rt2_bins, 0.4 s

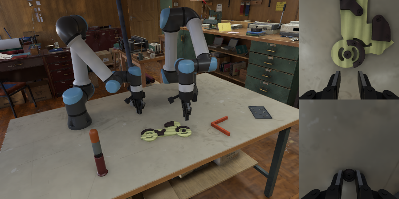R 140 -38 786, 0 0 -100, -96 -26 0, 21. L 480 109 873, 1 0 -100, -94 34 -1, 30. Camera 1285 -443 1445, -83 35 -44, 42 90 -7

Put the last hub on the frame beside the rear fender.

0 129 128 138 128 128 127 255 129 139 128 128 128 127 165
